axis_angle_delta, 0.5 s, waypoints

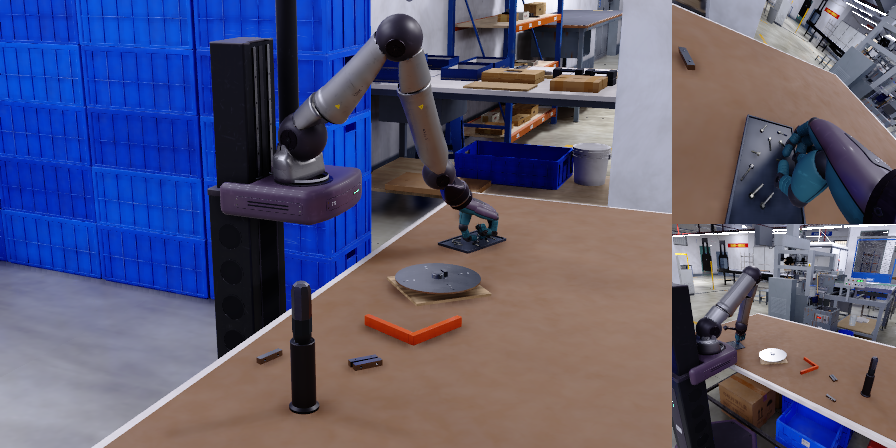R 425 221 6, -2 13 -99, 69 72 8, 0, tips 17 37 106, 18 57 108, 6 43 74, -10 40 66, -21 39 60. Base. Camera 1031 -1799 682, -42 86 -29, 90 44 -1

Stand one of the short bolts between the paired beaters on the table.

position: 0.0 0.2 -0.7; rotation: -0.39 0.07 0.92 0.1; thumb: 0.0 0.0 0.0; index: 0.0 0.0 0.0; middle: 0.0 0.0 0.0; ring: 0.0 0.0 0.0; little: 0.0 0.0 -0.1
base: 0.0 0.0 0.0
